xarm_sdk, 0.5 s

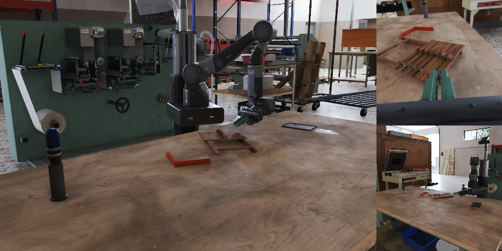R 454 70 54, 39 -88 -26, -91 -40 1, 6. Base. Camera 1902 -624 420, -93 29 -23, 30 95 -1
arm.set_servo_cartesian([453.9, 69.6, 54.4, 178.6, -74.9, -64.8])
arm.set_gripper_position(46)
base.move(0.0, 0.0, 0.0)

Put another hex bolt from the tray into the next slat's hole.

arm.set_servo_cartesian([462.2, 65.0, 52.9, 178.6, -74.9, -64.8])
arm.set_gripper_position(0)
